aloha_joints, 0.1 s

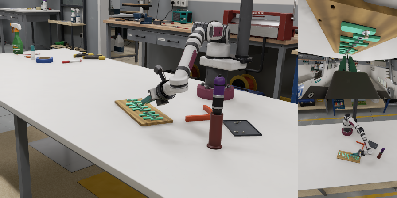R joints -25 78 51 -85 119 -79, 445 15 816, -18 -86 -48, 98 -20 0, 6. Camera 1346 1030 1213, -64 -71 -27, -75 66 2
[-0.428, 1.359, 0.884, -1.487, 2.069, -1.386, 0.08]

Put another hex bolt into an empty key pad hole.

[-0.424, 1.398, 0.846, -1.514, 2.081, -1.401, 0.08]
